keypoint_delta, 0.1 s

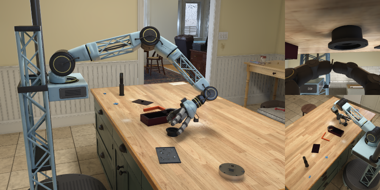R 148 538 1385, -82 53 -21, 21 -7 -98, 0, tips 0 -13 157, 30 113 166, 0 10 159, -30 113 167. Camera 1362, 0 26 96, 100 0 0

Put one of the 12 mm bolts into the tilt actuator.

R499503501500498501500498501t500501500i500500500m500498499r500500500
